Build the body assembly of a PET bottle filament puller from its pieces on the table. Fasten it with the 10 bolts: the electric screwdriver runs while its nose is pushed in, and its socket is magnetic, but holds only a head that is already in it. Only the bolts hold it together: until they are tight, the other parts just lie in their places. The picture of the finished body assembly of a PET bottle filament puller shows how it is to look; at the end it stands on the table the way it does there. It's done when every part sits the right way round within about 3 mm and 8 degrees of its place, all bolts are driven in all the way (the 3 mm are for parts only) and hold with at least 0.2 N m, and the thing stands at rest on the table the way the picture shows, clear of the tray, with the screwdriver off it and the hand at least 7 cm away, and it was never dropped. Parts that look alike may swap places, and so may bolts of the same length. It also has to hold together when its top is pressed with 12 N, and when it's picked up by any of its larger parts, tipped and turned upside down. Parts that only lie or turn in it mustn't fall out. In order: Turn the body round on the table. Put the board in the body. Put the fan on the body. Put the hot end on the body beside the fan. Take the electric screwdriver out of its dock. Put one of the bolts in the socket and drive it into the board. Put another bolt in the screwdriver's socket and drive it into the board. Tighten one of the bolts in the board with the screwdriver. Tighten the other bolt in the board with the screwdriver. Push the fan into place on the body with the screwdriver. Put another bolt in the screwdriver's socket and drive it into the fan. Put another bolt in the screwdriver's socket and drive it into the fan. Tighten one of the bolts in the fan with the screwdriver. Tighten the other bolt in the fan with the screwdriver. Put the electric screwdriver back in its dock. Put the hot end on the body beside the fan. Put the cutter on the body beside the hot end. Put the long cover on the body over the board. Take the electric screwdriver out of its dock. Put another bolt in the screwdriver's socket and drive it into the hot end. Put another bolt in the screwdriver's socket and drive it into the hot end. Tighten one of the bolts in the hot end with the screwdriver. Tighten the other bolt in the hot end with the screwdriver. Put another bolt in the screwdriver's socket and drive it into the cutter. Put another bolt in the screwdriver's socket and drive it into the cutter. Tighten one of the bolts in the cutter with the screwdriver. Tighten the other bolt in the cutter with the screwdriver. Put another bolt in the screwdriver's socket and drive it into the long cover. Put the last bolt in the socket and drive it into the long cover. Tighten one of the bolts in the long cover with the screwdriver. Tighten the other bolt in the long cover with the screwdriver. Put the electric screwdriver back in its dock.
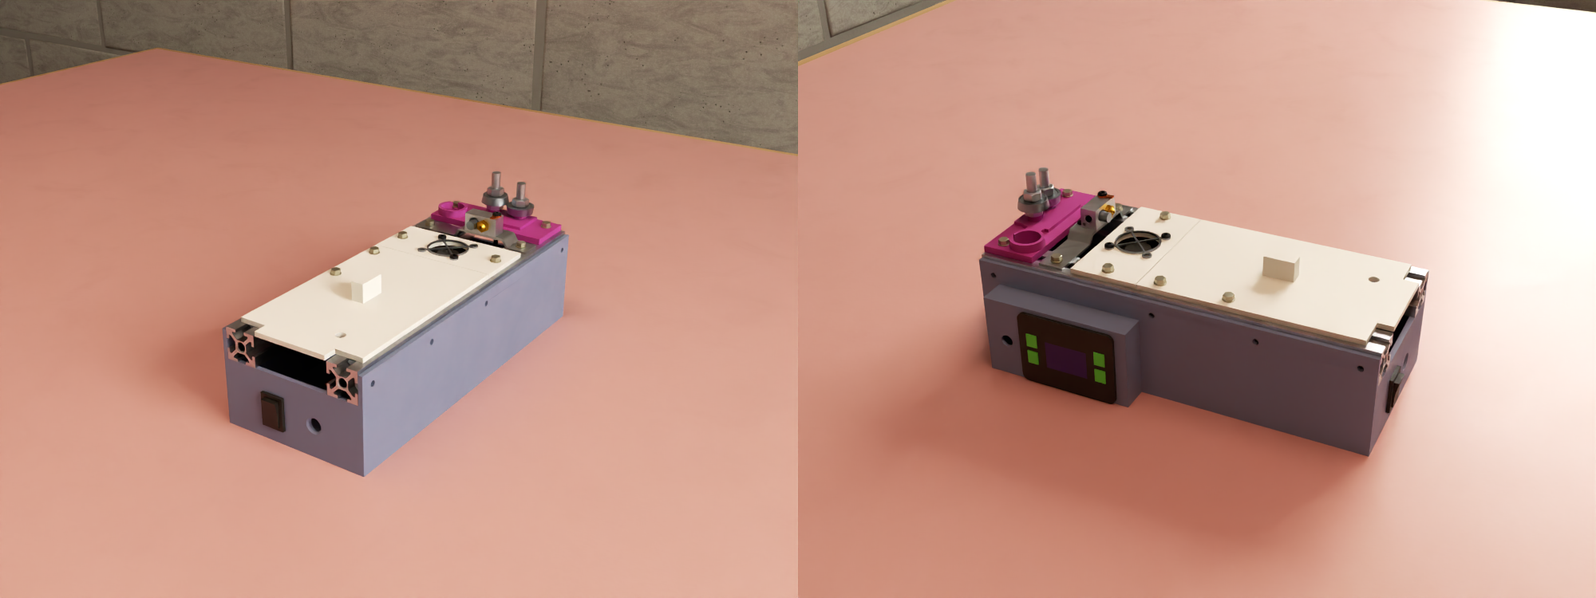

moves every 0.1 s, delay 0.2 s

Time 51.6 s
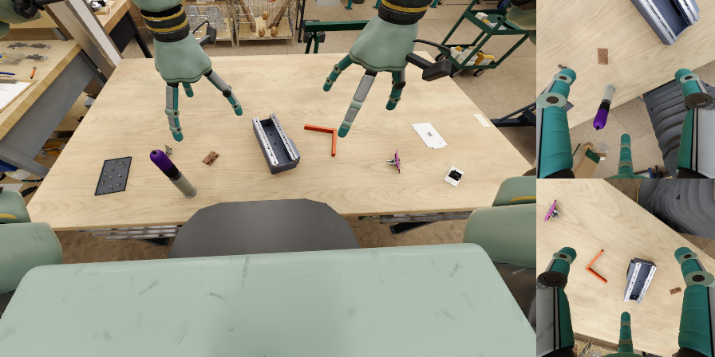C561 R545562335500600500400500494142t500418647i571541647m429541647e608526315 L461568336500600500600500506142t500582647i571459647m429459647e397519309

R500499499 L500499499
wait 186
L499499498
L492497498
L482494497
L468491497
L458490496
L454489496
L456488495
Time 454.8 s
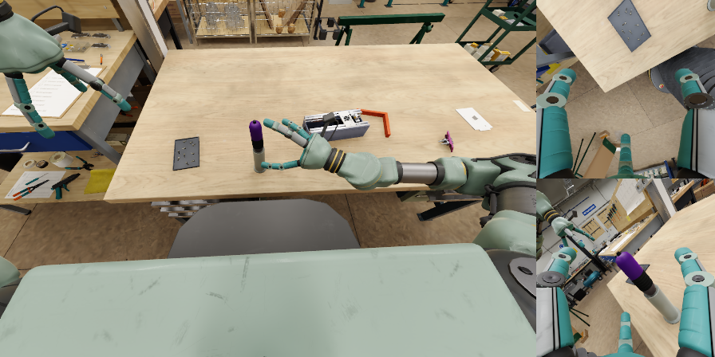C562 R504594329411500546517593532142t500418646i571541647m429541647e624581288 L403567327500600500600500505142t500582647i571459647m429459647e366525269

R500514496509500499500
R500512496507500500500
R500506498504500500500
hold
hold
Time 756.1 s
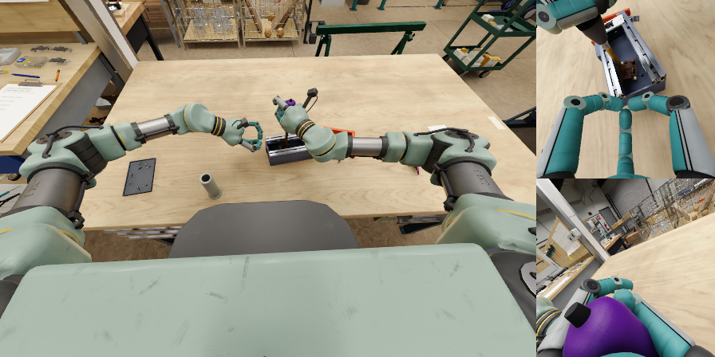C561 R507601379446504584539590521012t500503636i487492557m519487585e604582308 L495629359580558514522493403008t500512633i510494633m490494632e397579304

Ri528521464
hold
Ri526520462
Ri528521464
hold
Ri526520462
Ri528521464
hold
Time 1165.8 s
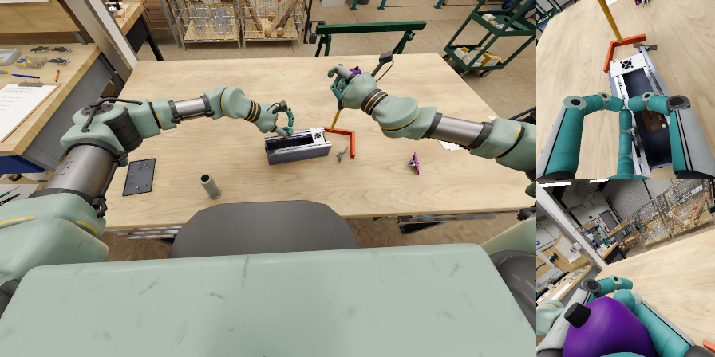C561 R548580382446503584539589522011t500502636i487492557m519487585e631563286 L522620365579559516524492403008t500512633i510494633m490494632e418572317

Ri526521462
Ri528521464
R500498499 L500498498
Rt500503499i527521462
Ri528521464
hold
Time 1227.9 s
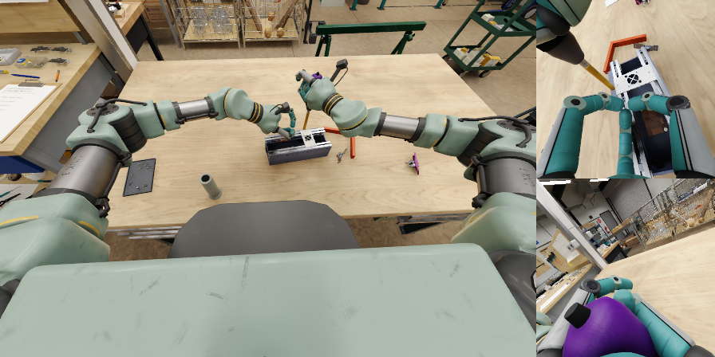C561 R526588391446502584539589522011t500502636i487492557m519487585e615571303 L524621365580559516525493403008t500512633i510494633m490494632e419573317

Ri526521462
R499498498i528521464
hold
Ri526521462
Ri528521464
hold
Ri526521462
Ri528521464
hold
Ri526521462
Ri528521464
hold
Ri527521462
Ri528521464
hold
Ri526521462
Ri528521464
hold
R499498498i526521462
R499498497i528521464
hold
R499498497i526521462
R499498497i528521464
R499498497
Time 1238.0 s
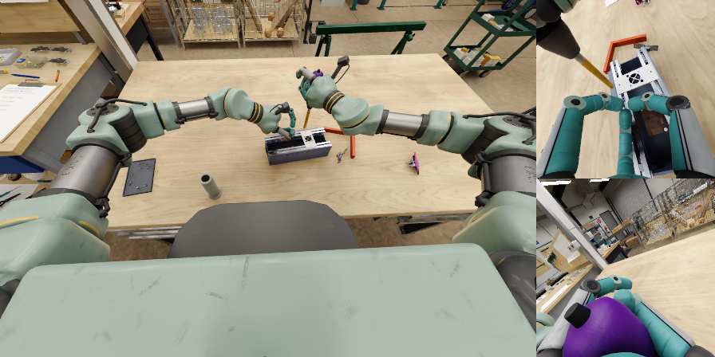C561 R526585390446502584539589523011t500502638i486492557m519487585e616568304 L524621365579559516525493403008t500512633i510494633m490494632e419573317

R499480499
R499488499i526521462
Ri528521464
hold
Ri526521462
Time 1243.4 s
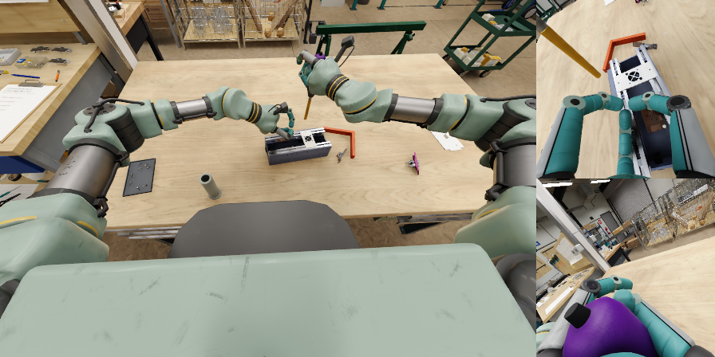C561 R524575390446502584539589523011t500502637i486492557m519487585e615561306 L521621365579560516525493403010t500513633i511494633m489493632e417572316

R445478494 L444495488495498510500
R444477494i526521462 L442497488495498511500t500502500i502499500m498499500
R444477494i528521464e452485527 L442498487495498511500
R444477495 L441500487496498511500e469481483
R444478495i527521462 L441501486495498510500
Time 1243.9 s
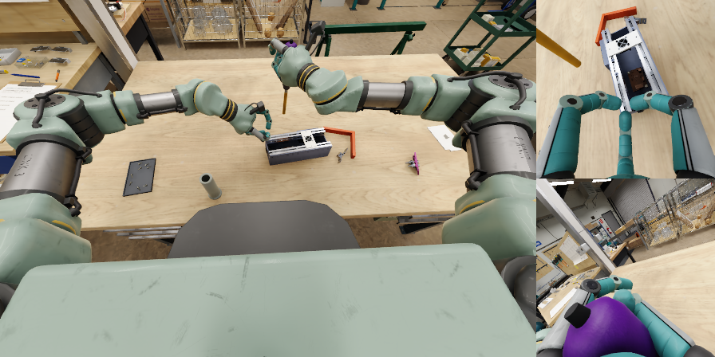C561 R499566389446502584539589523011t500502637i486492557m519487585e596555319 L496620360568572514530490405015t500516633i514492633m486492632e399561310

R444476496i528521464 L441500487496498510500
R444479494 L441504485495497511500
R444479494i526521462 L441505486496497511500
R444477494i528521464 L441504486496497511500
R448478495 L442504486496498511500
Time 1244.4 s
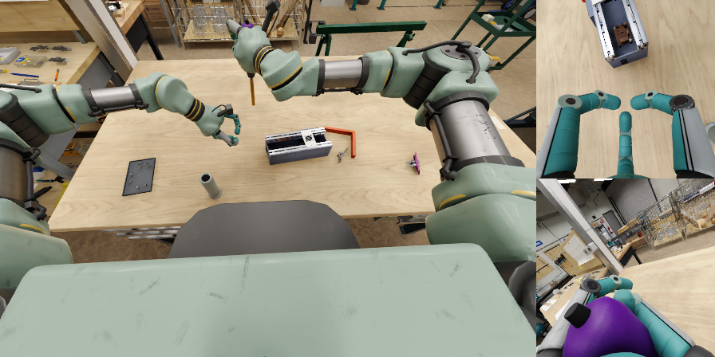C561 R476557388446502584539589523011t500502637i487492557m519487585e577549327 L471620355556582511534489407017t500516633i514492633m486492632e387554302

R453482495i527521462 L443503486496497511500
R465485496i528521464 L443503487496497511500e484487482
R475488496 L443504487496497512500
R487492497t500502499i526521462 L443505487496497512500
R495497498i528521464 L443508486496497511500
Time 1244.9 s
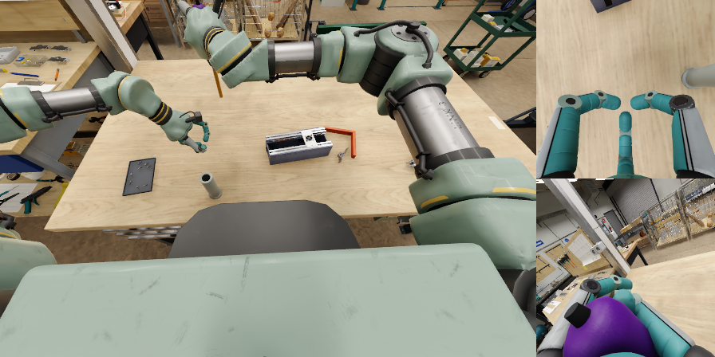C561 R453549386446502584539589523011t500502637i486492557m519487585e555544329 L444623349542590509541490409017t500516633i514492633m486492632e377549291

L443508487497497511500
Rt500503499i527521462 L443508487497497511500
Rt500502499i528521464 L442507487497497511500
L442508487497497511500
Rt500503498i526521462 L443510487497497511500
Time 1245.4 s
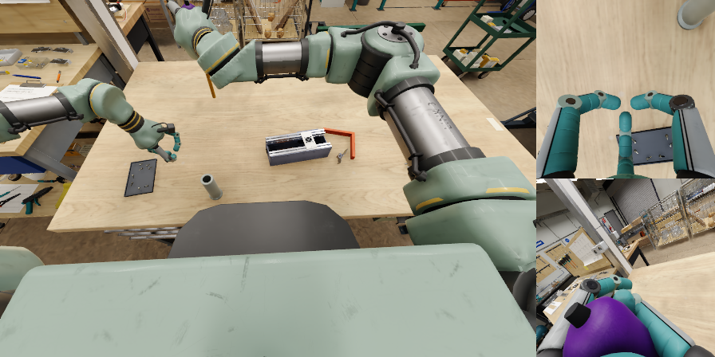C561 R449549386446502584539589522011t500502637i486492557m519487585e551544329 L417629344525597505546493412017t500516633i514492633m486492632e370548282

Rt500503499i528521464 L444512488497497512500
L448513489497497511500
Ri527521462 L454512491498497510500
Ri528521464 L464510492498497507500
Rt500503498 L474507494499498506500
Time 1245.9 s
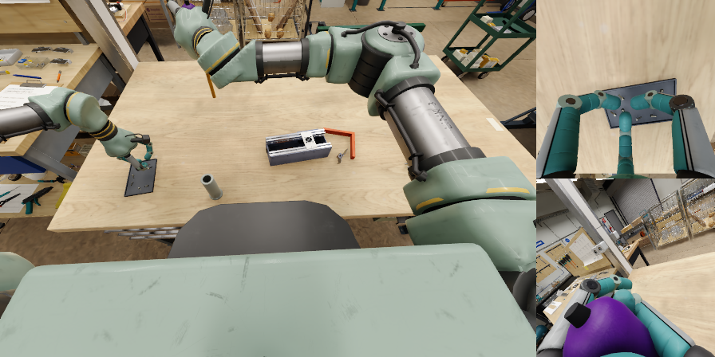C561 R449549386446502584539589523011t500502637i487492557m519487585e552544329 L390635339508600501551497414017t500516633i514492633m486492632e366548275

Ri526521462 L486503496
Ri528521464
L499499499
Ri527521462
Ri528521464 L501498499
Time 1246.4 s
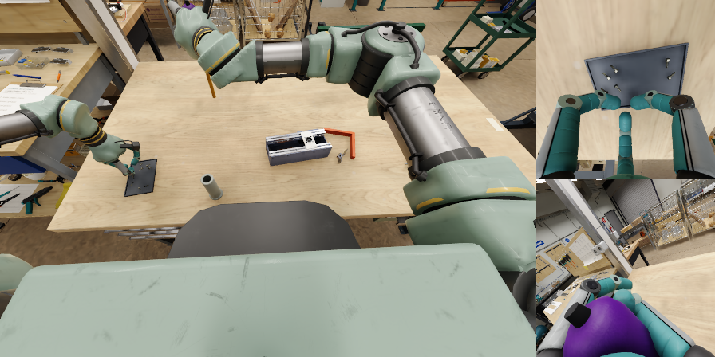C561 R450549386446502584539589523011t500502637i487492557m519487585e552544329 L378639336501600500554499416017t500516633i514492633m486492632e366549273

hold
Ri526521462
Ri528521464
hold
Ri526521462
Ri528521464
hold
Ri526521462
Ri528521464
hold
Ri527521462
Ri528521464
hold
Ri526521462
Ri528521464
hold
Ri526521462
Ri528521464
hold
Ri526521462
Ri528521464
hold
Ri527521462
Ri528521464
hold
Ri526521462
Ri528521464
hold
Ri526521462
Ri528521464
hold
Ri526521462
Ri528521464
hold
Ri527521462
Ri528521464
hold
Ri526521462
Ri528521464
hold
Ri526521462
Ri528521464
hold
Ri526521462
Rt500503499i528521464
hold
Rt500504498i527521462
Rt500503499i528521464
Rt500503498
Ri526521462
Ri528521464
hold
Ri526521462
Ri528521464 L501498497500497500500
L500498495500491500500
Rt500502499i526521462 L500498491500482500500
Ri528521464 L500499487500474500500
L501499483500467500500
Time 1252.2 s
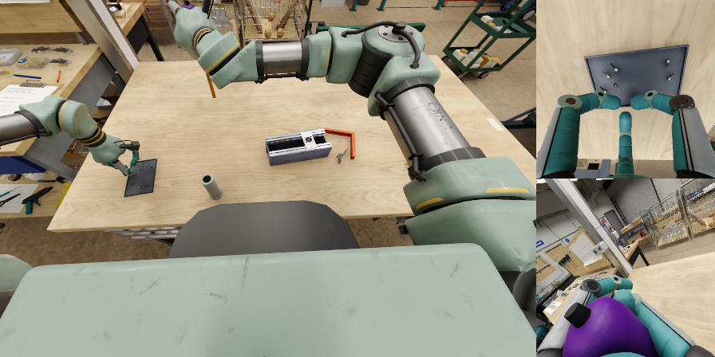C561 R449549386446502584539589523011t500502636i487492557m519487585e552544329 L378638336501600500559499419017t500516633i514492633m486492632e365549273

Ri526521462 L500499481500462501500
Ri528521464 L500499479500458501500
L501499479500457500500
Ri526521462 L501499480500459500500
Ri528521464 L500498483500464500500
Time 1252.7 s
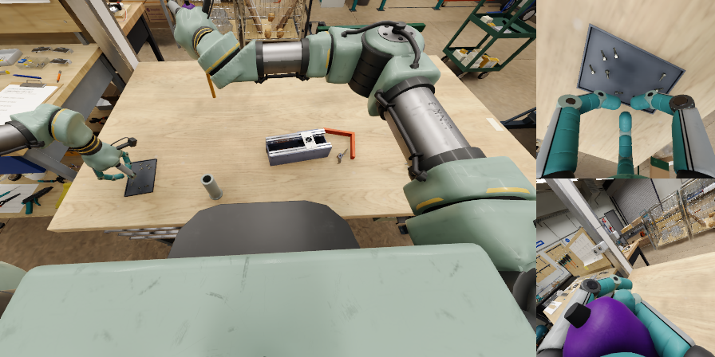C561 R449549386446502584539589523011t500502636i487492557m519487585e552544329 L378639327500600500595500470017t500516633i514492633m486492632e362551264

L500499486500471500500
Ri526521462 L500499490500478500500
Ri528521464 L501499494500486500500
hold
Ri527521462 L501498498
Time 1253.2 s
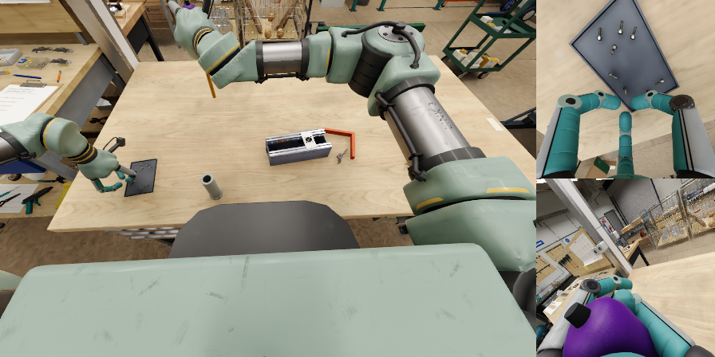C561 R449549386446502584539589523011t500502636i486492557m519487585e552544329 L377639322501600500599499513017t500516633i514492633m486492632e360552259

Ri528521464
hold
Ri526521462
Ri528521464
hold
Ri526521462
Ri528521464
hold
Ri526521462
Ri528521464
hold
Ri527521462
Ri528521464
Rt500503499
Ri526521462
Ri528521464
hold
Ri526521462
Ri528521464
hold
Ri526521462
Ri528521464
hold
Ri526521462
Ri528521464
hold
Ri526521462
Ri528521464
L501502499500498500500
Ri526521462 L500510500500496500500
Rt500502499i528521464 L501515501500496501500
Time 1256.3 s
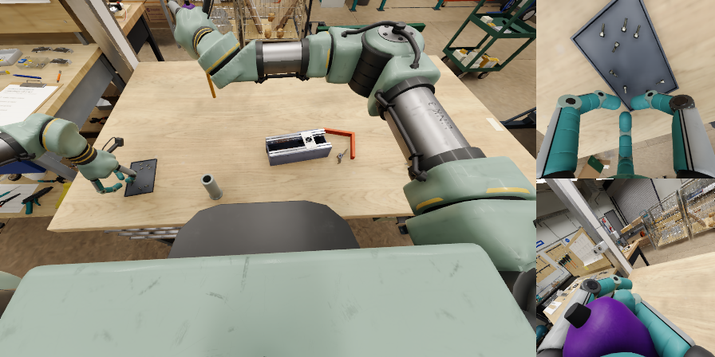C561 R449549386446502584539589523011t500502637i487492557m519487585e552544329 L377639322501600500599499515017t500516633i514492633m486492632e360552259

L501516501501497501500
Ri526521462 L502514501501497500500
Ri528521464 L502511500
L502508499
Rt500503498i527521462
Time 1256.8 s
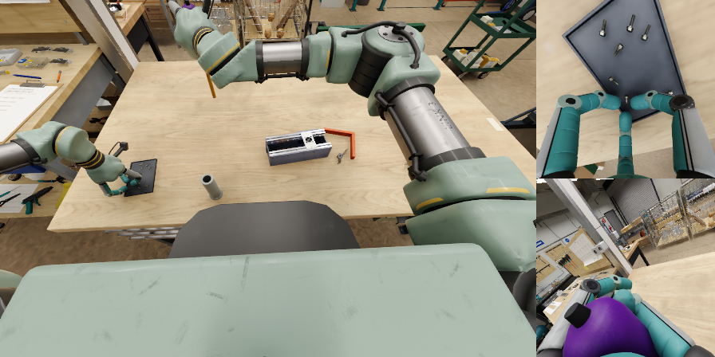C561 R449549386446502584539589522011t500501637i486492557m519487585e552544329 L377647322500600500598500521017t500516633i514492632m486492632e361554261

Rt500503499i528521464 Lt500499500m499500501
Li500500501m500501501
Ri526521462 Lt500497499i498501501m501501501
Ri528521464 Lt500498499i499501500m501501500
Lt500496498i496502499m503502499
Ri526521462 Lt500495497i494504497m506504497
Ri528521464
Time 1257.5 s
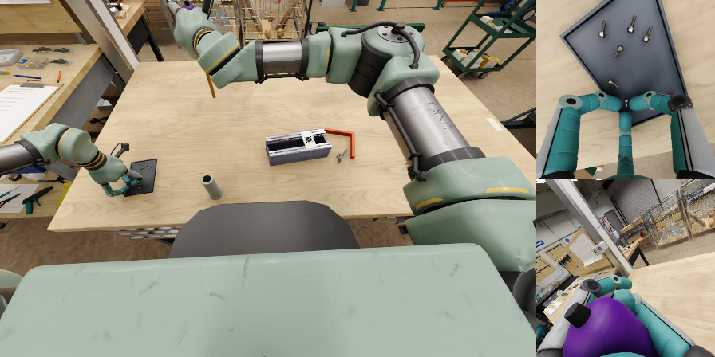C561 R449549386446502584539589523010t500501638i487492557m519487585e551545329 L377647323500600501598500521013t500514632i512493631m487492631e361555262

Lt500496498m504502498
Ri526521462 Lt500504503i504497505m496498505
Ri528521464 Lt500503502i503498503m497498504
Lt500500501i499500501m500500502
Ri526521462 Lt500496498i496502498m504502498
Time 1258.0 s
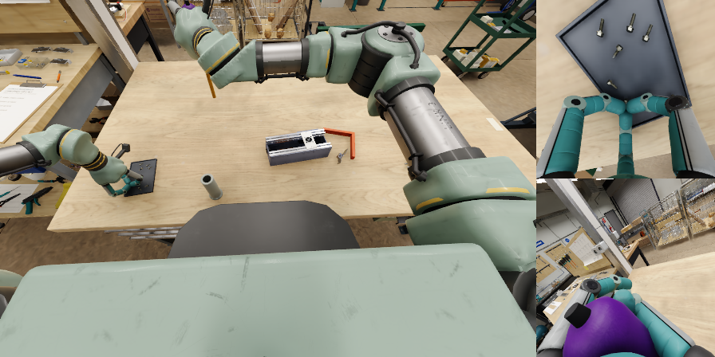C561 R449549386446502584539589523011t500501638i486492557m519487585e552544329 L377648322500600501598499521003t500510630i508495629m492496629e361555262

Ri528521464 Lt500495498i495503497m505503497
L501499500t500501501i503498502m498498502
Rt500502499i526521462 L503499502t500502502i504498503m496497503
Rt500503498i528521464 L504499503t500506502i507496503m493495503
Rt500502499 Lt500506502i507496503m493495503
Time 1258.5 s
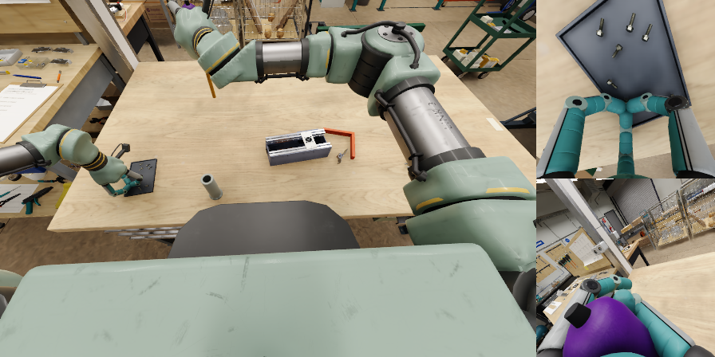C561 R449549386446502584539589523011t500501638i487492557m519487585e552544329 L377648322500600501598499521001t500510631i507496630m493496630e361555262

Rt500503498i527521462 Lt500506502m494496503
Ri528521464 Li504497502m495497502
Lt500505501i505497502m494497502
Ri526521462 L500499499t500505501i505497502
Ri528521464 L500496499
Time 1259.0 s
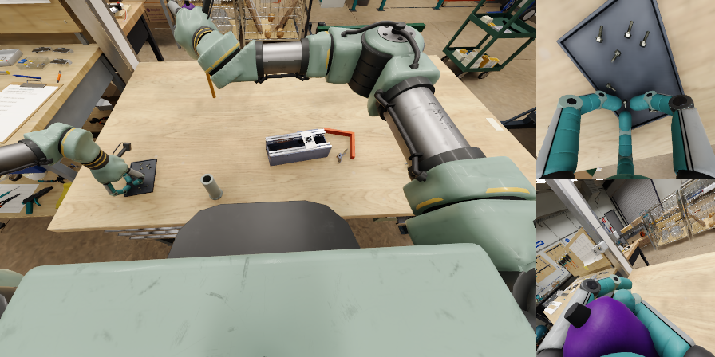C561 R449549386446502584539589523011t500502637i486492557m519487585e551544329 L378647324500600501598499521015t500515633i514492633m487492632e361555263

L500491498e501494503
Ri526521462 L500488498t500498499i498501499m501501499
Ri528521464 Lt500494497i493504496m506504496
Lt500492496i490506494m510505494
Ri527521462
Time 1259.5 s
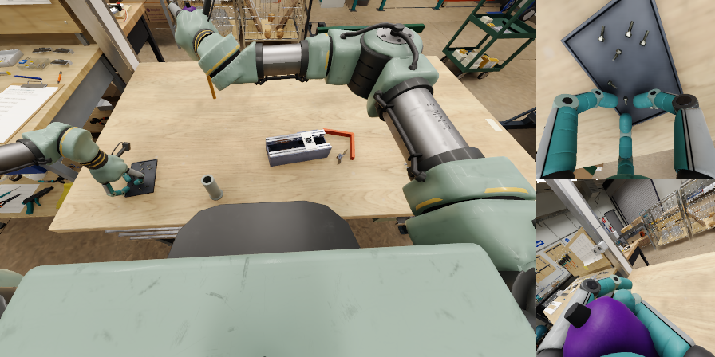C561 R450546389446502584539589522011t500502637i486492557m519487585e552540332 L378642327501600501598499520024t500520633i517490634m482490634e361549266

Ri528521464 Lt500502502i502498502m498499502
hold
Ri526521462
Ri528521464
hold
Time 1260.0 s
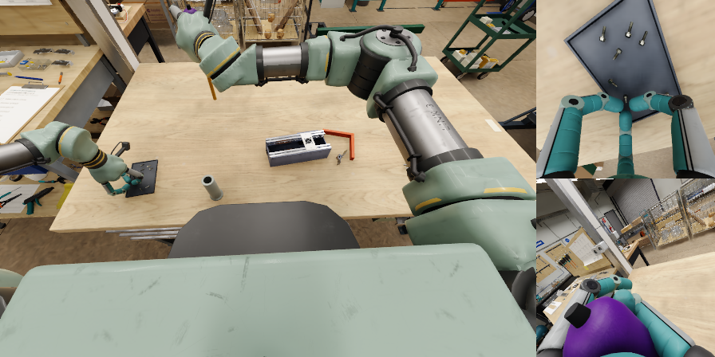C561 R450547389446502584539589522011t500502637i487492557m519487585e552541332 L378642327501600501598499520013t500515632i512493631m488493631e361550266

Ri527521462 Li501500500
Ri528521464
hold
Ri526521462
Ri528521464
hold
Ri526521462
Ri528521464
hold
Ri527521462
Ri528521464
hold
Ri526521462
Rt500503498i528521464
Rt500503499
Ri526521462
Ri528521464
hold
Ri526521462 L501501498500498501500
Ri528521464 L500504498500496501500
L500507497500496500500
Ri526521462 L500508498500497500500
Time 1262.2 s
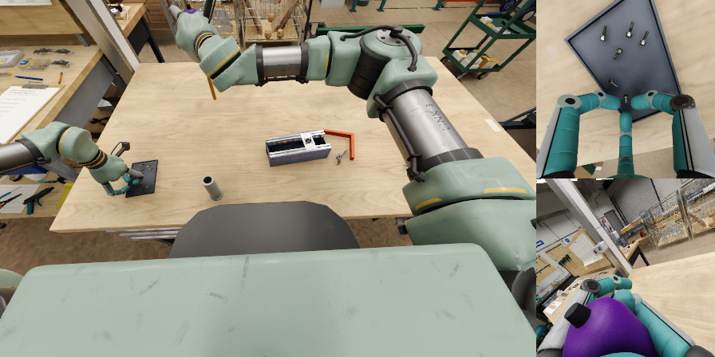C561 R450547389446502584539589522011t500502637i486492557m519487585e552541332 L378643327500600500598500522017t500517633i514492632m486492632e361550266

Ri528521464 L501506499
hold
Ri526521462 Li501499502
Ri528521464
hold
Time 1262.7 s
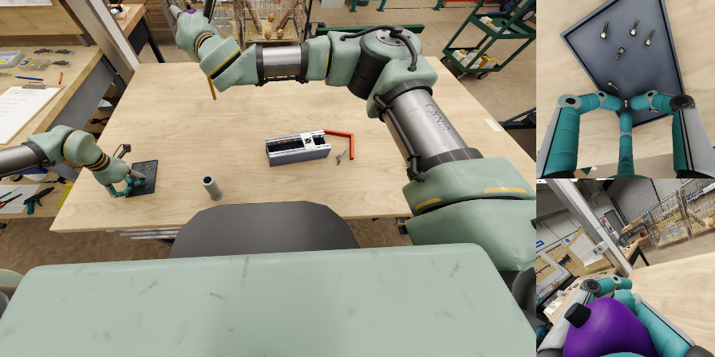C561 R450546389446502584539589522011t500502637i486492557m519487585e552541332 L378645327500600501597500525016t500516632i513493631m486492632e361551267

Rt500502499i526521462 Li502498503m500499501
Rt500503498i528521464
Rt500502499
Rt500503498i527521462 Li503498503
Ri528521464 Li503497503
Rt500502499 Lt500499501i501499503m502499501
Ri526521462 Lt500499499i499500500m502500499
Ri528521464 Lt500497498i496502498m505502497
Lt500494497i493504496m507504495
Rt500503498i527521462
Rt500503499i528521464
Lt500498499i497501499m503502499
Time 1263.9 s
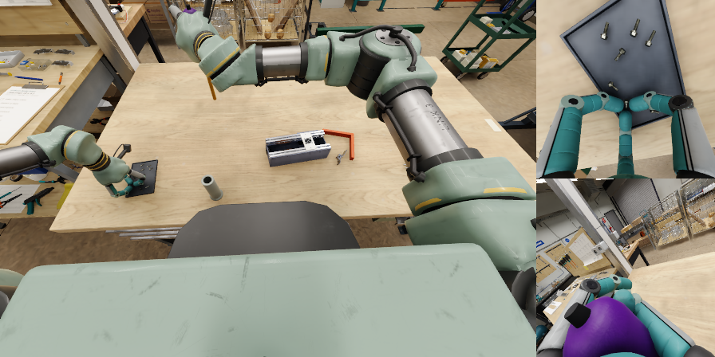C561 R450547389446502584539589522010t500501637i487492557m519487585e552541332 L378645327500600501597500525008t500513631i510495630m490494630e361551267

Ri526521462 Lt500497499m502501500
Ri528521464 Li497502499
Rt500503498 Lm502501500
Ri526521462 Lt500497499i496503498
Ri528521464 Lm503501500
